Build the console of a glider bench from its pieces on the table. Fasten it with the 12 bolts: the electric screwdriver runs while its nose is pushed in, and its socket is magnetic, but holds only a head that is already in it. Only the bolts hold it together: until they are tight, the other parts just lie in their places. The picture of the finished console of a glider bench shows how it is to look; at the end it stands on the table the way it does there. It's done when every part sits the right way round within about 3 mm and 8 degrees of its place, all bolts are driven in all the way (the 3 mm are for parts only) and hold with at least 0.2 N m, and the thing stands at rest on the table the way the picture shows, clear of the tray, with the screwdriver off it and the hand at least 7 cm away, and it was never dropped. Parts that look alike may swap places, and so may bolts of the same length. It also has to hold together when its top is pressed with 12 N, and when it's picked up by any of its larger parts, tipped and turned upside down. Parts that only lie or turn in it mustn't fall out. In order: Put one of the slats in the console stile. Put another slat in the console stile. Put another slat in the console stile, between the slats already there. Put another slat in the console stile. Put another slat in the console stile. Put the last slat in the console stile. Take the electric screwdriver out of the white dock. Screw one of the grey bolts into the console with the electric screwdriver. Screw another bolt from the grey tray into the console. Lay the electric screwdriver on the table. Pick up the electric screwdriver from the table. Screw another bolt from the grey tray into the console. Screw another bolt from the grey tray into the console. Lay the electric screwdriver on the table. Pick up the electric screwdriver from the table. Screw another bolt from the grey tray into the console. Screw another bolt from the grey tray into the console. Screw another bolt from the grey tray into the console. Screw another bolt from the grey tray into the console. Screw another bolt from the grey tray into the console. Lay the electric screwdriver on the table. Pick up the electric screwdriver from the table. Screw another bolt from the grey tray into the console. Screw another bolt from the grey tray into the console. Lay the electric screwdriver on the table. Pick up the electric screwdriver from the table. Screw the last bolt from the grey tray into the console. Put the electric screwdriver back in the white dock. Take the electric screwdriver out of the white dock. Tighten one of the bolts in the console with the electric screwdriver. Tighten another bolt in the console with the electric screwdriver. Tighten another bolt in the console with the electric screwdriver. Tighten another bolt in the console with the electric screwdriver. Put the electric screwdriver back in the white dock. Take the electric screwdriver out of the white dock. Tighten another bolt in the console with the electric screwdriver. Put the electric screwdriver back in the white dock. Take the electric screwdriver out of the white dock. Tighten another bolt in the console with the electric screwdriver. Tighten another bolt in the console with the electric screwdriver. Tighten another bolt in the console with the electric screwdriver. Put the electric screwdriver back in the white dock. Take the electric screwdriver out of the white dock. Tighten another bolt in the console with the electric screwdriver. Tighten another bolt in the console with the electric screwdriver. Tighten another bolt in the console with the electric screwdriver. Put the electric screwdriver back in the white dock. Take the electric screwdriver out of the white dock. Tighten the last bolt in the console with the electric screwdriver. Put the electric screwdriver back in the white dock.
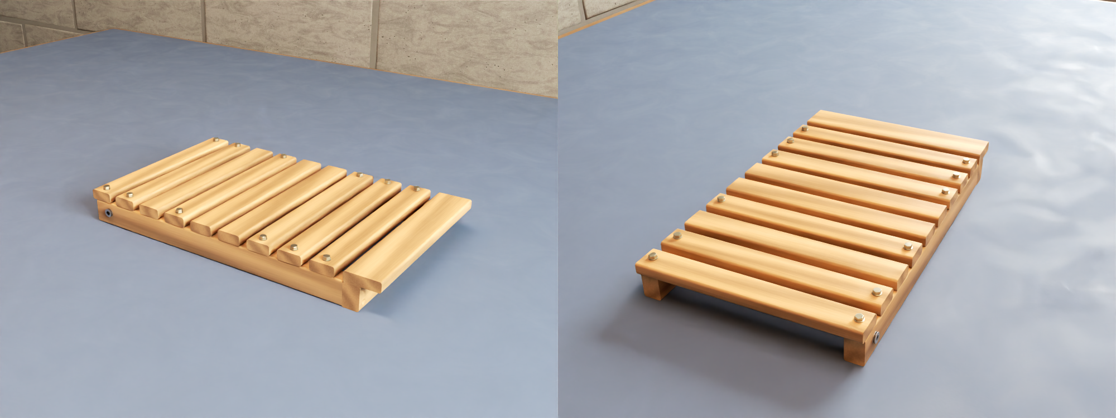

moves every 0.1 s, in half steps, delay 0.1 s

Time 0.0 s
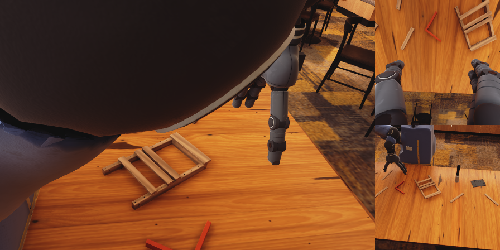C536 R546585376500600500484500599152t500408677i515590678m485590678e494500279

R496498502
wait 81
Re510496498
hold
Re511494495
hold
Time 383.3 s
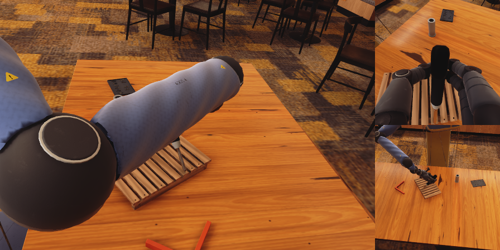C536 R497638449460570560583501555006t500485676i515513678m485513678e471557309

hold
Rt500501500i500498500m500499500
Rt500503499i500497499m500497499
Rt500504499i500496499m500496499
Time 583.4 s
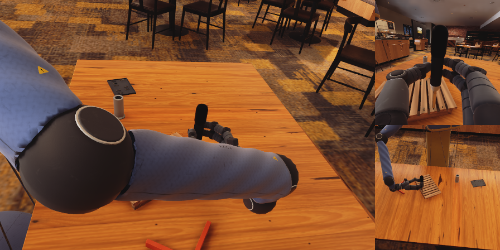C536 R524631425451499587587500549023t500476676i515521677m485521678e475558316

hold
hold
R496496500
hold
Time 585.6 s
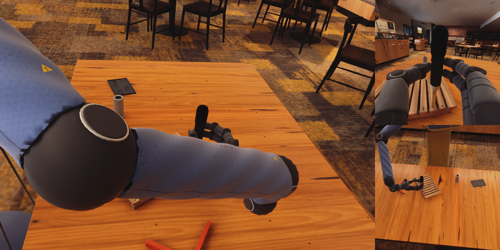C536 R524631425451500587587500549023t500476676i515521678m485521678e475558316

R499494507
R505496513
R505496513
hold
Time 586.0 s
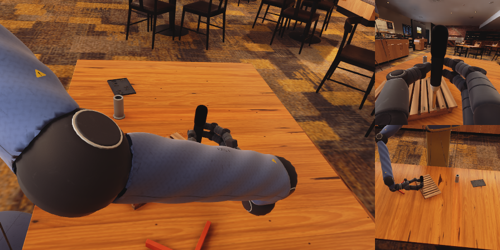C536 R524631426451500587587500549023t500476676i515521677m485520678e475559317

R493494499
R483494492
R483494492
hold
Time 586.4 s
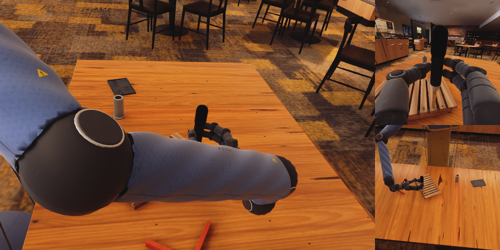C536 R524631425451500587587500549023t500476676i515521677m485521678e474559315

R497496503
R502496506
R502496506
R499496503
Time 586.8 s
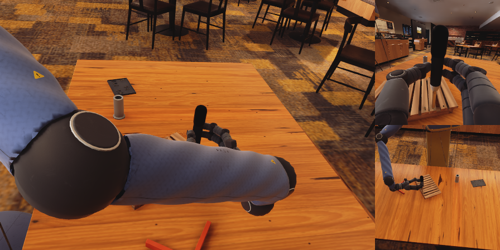C536 R523631425451500587587500549023t500476676i515521677m485521678e474559315

hold
hold
hold
Re516506532
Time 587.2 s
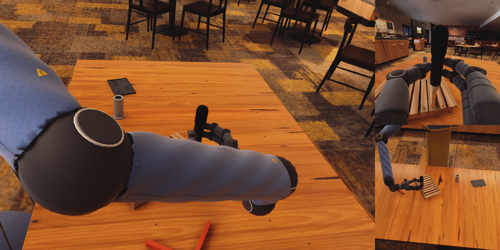C536 R524631425451500587587500549023t500476676i515521677m485520678e474559316

hold
R495502504
R494506501
R494506501
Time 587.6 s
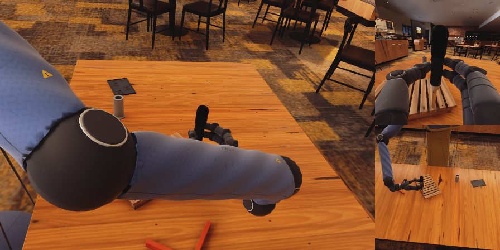C536 R524632425452499587587500548023t500476676i515521677m485521678e475560318

hold
hold
hold
hold
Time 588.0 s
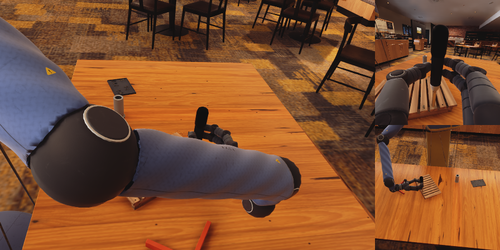C536 R524633425451499587587500549023t500476676i515521677m485521678e476560320

Ri500485495
hold
hold
hold
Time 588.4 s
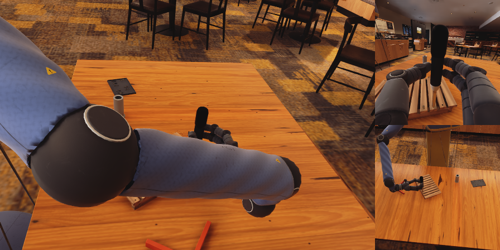C536 R524632425451499587587500549023t500476676i515521677m485521678e476560320

hold
hold
hold
hold
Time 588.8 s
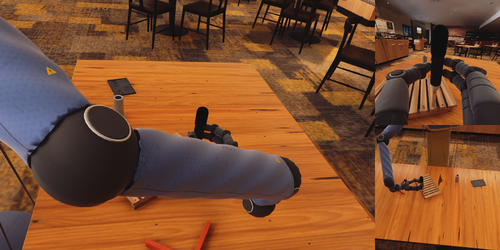C536 R524632425451499587587500549023t500476676i515521677m485521678e476560320

hold
hold
hold
hold
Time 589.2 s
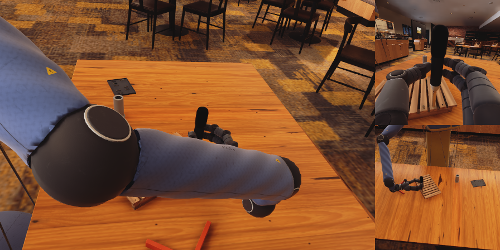C536 R524633425451499587587500549023t500476676i515521677m485521678e476560320

hold
R492498506497500499500
R486496513491498495500
R484492520485500491500
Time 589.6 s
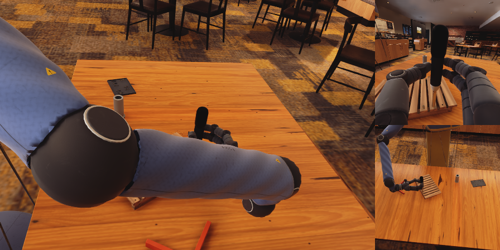C536 R524633426451501587587500549023t500476676i515521677m485521678e475560318

R482492523481500491500
R482496523480500489500
R482496525479500487500
R482498525479502487500
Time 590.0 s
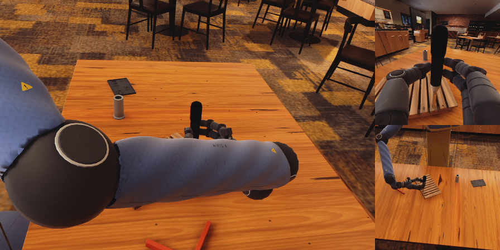C536 R521632431451517586587500549023t500476676i515522678m485521678e470562312

R482498525480502489500e494490481
R484498524480500489500
R484500524480500489500
R484496524480502489500
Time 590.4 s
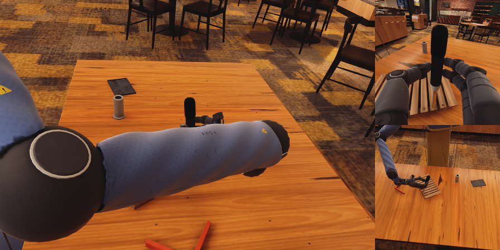C536 R518633436454534582587500549023t500476676i515522678m485521678e469560308

R484488520482502488500
R487482514485500491500
R492484508
hold
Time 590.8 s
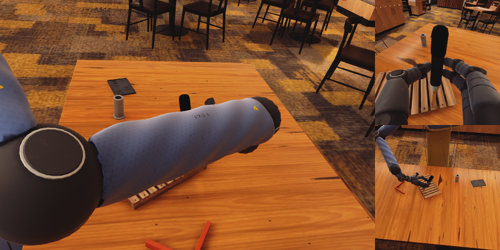C536 R515632440457547577587500549023t500476676i515522678m485521678e468557306

hold
hold
hold
R496496502
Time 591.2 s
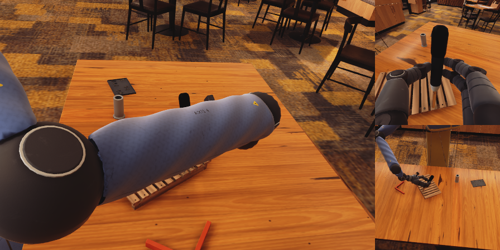C536 R516632440457547577587500549023t500476676i515522678m485521678e468557306

hold
hold
hold
hold
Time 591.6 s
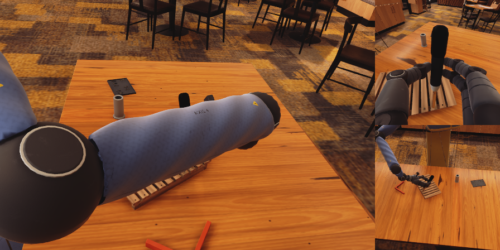C536 R515632440457547577587500549023t500476676i515522678m485521678e468557306

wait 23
R498492501499500498500m500483493
R497474503
R495458509503496492500
R487464530508486473500
R478478551513476453500
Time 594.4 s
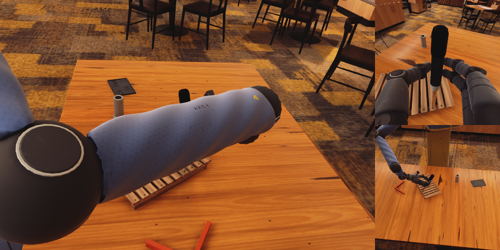C536 R515628441457547577587497550023t500476676i515522678m485521678e469556305

R473490559516472445500
R471498560517470443500
R474508561517468443500
R478514560516468445500
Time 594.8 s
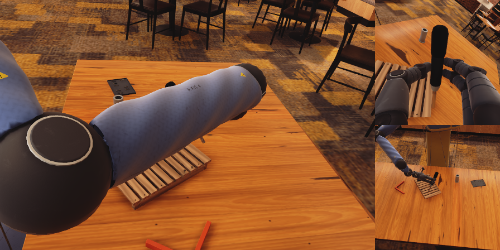C536 R510626455462556574562456565023t500476676i515522678m485521678e472556309

R481518558514468446500
R481520558511466445500e520504533
R476522556511464445500
R476520556510464446500m500483494
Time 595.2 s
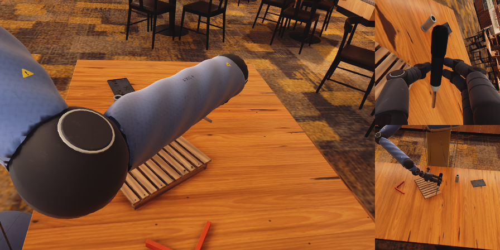C536 R506632468468563571520431570023t500476676i515522678m485521678e475557316

R478520555509464449500
R482518555509464450500
R484516555507462451500
R486510554506462452500
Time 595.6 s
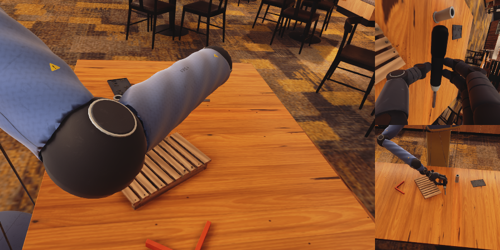C536 R503637478473568568478427565023t500476676i515522678m485521678e478559323

R485504552506464454500
R484496548505464455500
R480488545504464457500e524488540
R483482546502464458500
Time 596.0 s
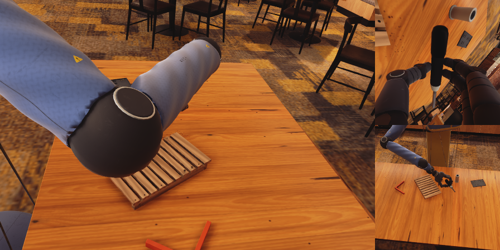C536 R500639491480574564433442546023t500476676i515522678m485521678e484559335

R484480550502462458500
R488480553502462458500
R488484553500460459500
R488490553499456457500
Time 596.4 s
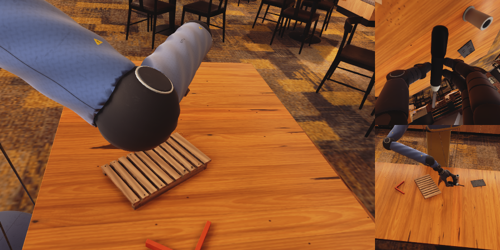C536 R497636502487579560408468522023t500476676i515522678m485521678e490556346

R486496554499454457500
R484498555496454456500i500484494
R483498557496454456500
R483498562495452457500e522478578
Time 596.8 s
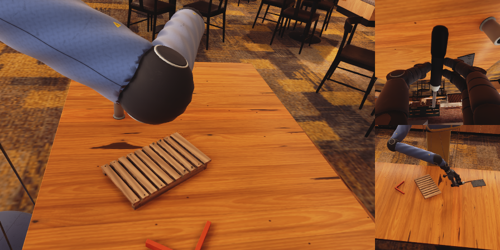C536 R495636514493583555401500487023t500476676i515522678m485521678e494554361

R484500564494448455500
R484504565491444454500
R482512564489444455500
R481514567489444455500
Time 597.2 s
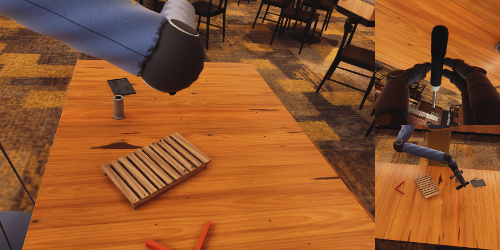C536 R493638526500587550416527453023t500476676i515522678m485521678e498550376

R477508568488442455500
R478498570486440456500m500482493
R479486572484440457500e503448614
R479478572482440458500
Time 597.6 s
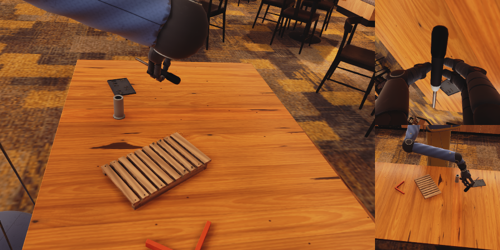C536 R489641541508590544457543420023t500476676i515522678m485521678e499544398

R477476573480438458500
R471486571479438461500
R470512567478444464500
R469542561480450467500
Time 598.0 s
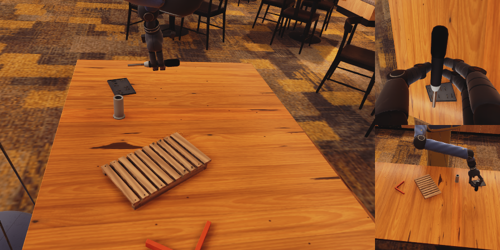C536 R485638557518591537512535407023t500476676i515522678m485521678e497531424

R477564547484460477500
R485570530489472485500
R487556510494484492500
R487534499
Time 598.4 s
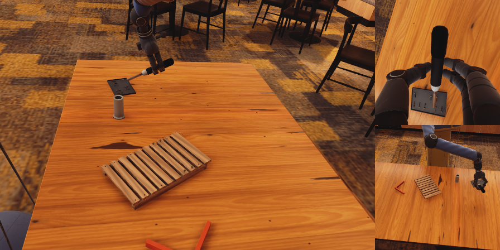C536 R480653568524592531548517414023t500476676i515522678m485521678e489533445

R490514496
R493502499
R496498500
hold
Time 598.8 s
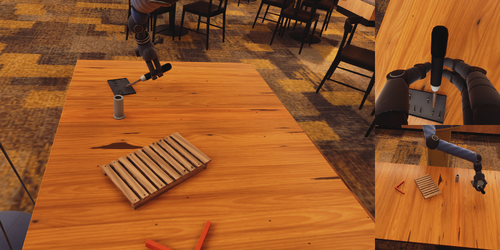C536 R479656568524592531549517414023t500476676i515522678m485521678e488534445

hold
hold
hold
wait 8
R498496501499500498500
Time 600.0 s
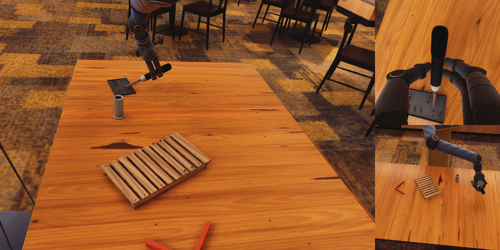C536 R479657568524592531548517414023t500476676i515522678m485521678e488534445

hold
hold
hold
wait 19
R496486500
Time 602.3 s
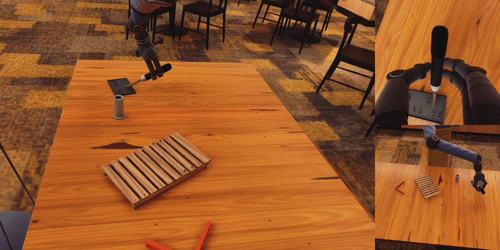C536 R479657568525592531548516414023t500476676i515522678m485521678e488534445

R496466500
R497440499
R498414501501504502500
R498408501500510504500
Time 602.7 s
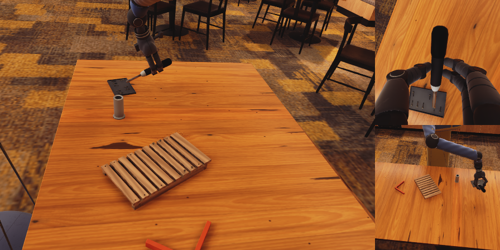C536 R479648568525592532548517414023t500476676i515522678m485521678e490531444

R497424499499516507500
R500454500498520510500
R503486501497526514500
R503506501497532514500
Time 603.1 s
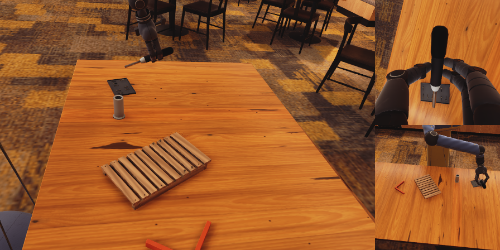C536 R479635568523593528536519408023t500476676i515522678m485521678e491523444

R501512502497534514500
R500512500497534514500
R500510500497532512500
R498510501497532512500
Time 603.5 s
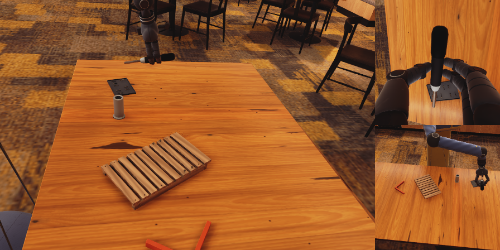C536 R480639567518596520506519402023t500476676i515522678m485521678e488529448

R499512503497534512500
R503510501496534510500
R501508502494532511500e482506529
R501506502494534511500e484490533
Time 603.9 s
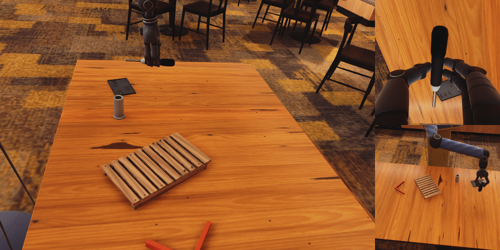C536 R480642567513598514482516403023t500476676i515522678m485521678e486532451

R501504502495534509500e484480535
R500502500494534507500e484476535
R502500499492534508500e482484534
R500500500493534509500e479494533
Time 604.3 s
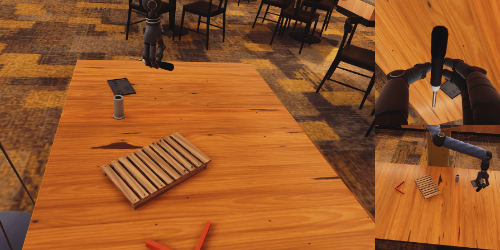C536 R481644567508599506453509412023t500476676i515522678m485521678e482528459

R501498502492534508500e478490535
R501510502493530505500e476496536
R499534503495524504500
R500558500495518504500
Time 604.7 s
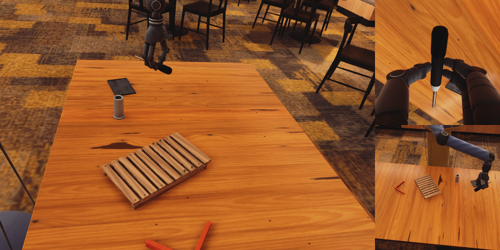C536 R482647568504600500436503423023t500476676i515522678m485521678e479527464

R499580498496512502500
R500578500498508501500
R498560501
R496542500501502497500
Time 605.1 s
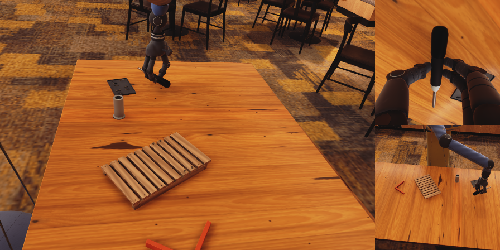C536 R482665568501600497429499429023t500476676i515522678m485521678e471539470

R497530499
R498518501t500512495i500491497m500490496
R497506499500500500500t500501500i500499500m500499500
R496498500t500499500i500501500m500501500
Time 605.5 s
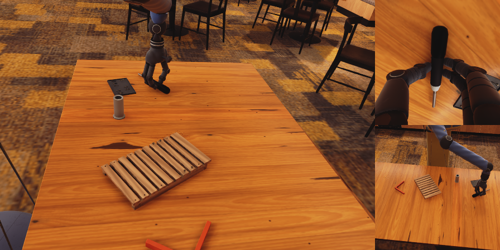C536 R482670568502600497429500430024t500475676i515522678m485521678e469542470

Rt500498500i500503500m500503500
Rt500497500i500504500m500504500
Ri500504500m500504500
Rt500497500
